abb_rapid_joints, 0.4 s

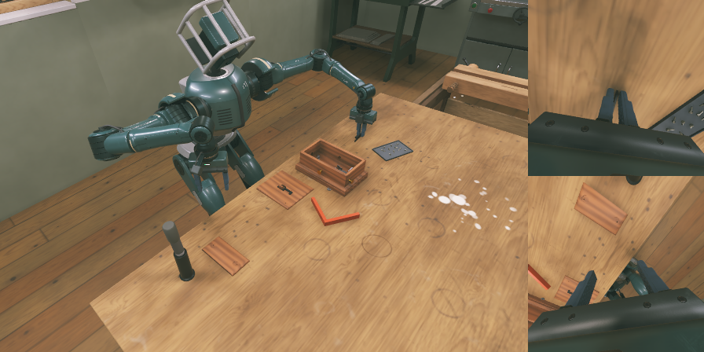R joints 138 70 -119 115 -70 99 87, 371 -331 202, 0 0 -100, -71 -71 0, 73. L joints 99 78 -110 91 -89 77 -71, 432 485 15, 4 0 -100, 99 11 4, 10. Torso joints 259. Base. Camera 1054 -771 905, -55 53 -65, 72 69 -5
T_ROB_R: MoveAbsJ [137.7,70.1,-119.0,114.8,-69.5,98.8,87.2], vmax, fine, tool0;
T_ROB_R: g_MoveTo 72.8;
T_ROB_L: MoveAbsJ [99.0,78.2,-109.9,91.1,-88.8,76.9,-71.4], vmax, fine, tool0;
T_ROB_L: g_MoveTo 10.2;
Set_torso [258.9];
Set_base [0.0,0.0,0.0];

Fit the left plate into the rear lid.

T_ROB_L: g_MoveTo 0.2;
